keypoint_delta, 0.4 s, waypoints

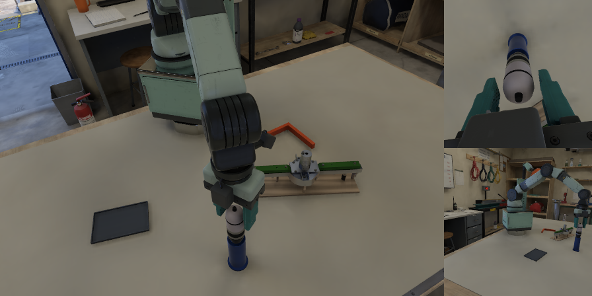R -6 482 332, 0 100 0, -83 0 55, 52. Camera 670, -5 68 73, 100 7 0

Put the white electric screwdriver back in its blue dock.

R500442499499499501499499501
